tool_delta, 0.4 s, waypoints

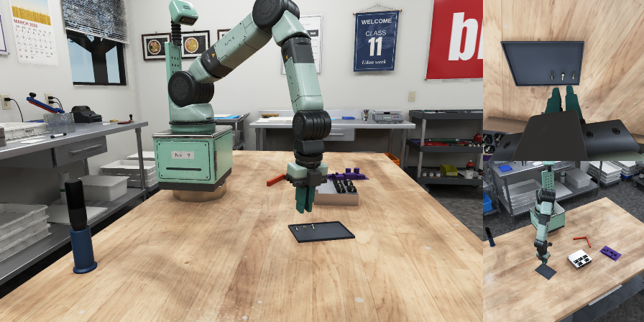R 161 310 807, -4 99 11, -95 0 -31, 12. Camera 372, 0 22 98, 100 2 0

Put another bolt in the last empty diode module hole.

R526528515502514530500
